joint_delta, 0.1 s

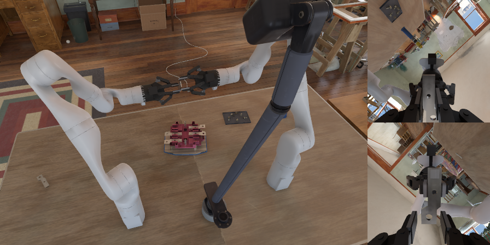R joints 9 32 6 120 -94 92 17, 421 11 364, -2 100 0, -71 -2 -71, 37. L joints -30 45 -37 117 -77 68 18, 446 54 327, 0 -100 0, 71 0 71, 19. Camera -408 223 989, 68 -17 -71, -25 -97 -1

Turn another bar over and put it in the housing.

R500500500500500500500481 L500500500500500500500495
